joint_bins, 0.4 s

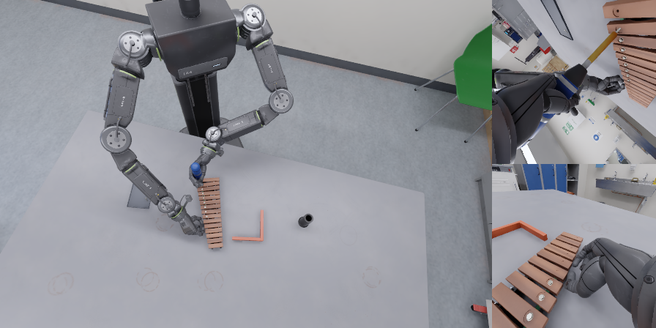R joints 63 37 -109 59 8 3 128, 623 -205 20, 7 58 -81, 99 -14 -1, 3, tips 14 28 91, 15 51 92, 5 37 63, -8 34 55, -18 33 50. L joints 62 10 -108 95 -30 -47 4, 496 -155 165, 98 -17 -11, 19 95 24, 0, tips 15 -50 100, 18 -59 104, 4 -34 103, -10 -48 102, -22 -49 91. Torso joints 777. Base. Camera 851 -162 1137, -35 19 -92, 38 92 5

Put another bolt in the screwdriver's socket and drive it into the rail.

128 128 128 128 128 128 128 10 128 128 128 128 128 128 128 128 128 128 128 128 128 128 128 126 128 128 127 126 128 128 0 128 128 128 128 128 128 128 128 128 128 128 128 128 128 128 128 128 128 128
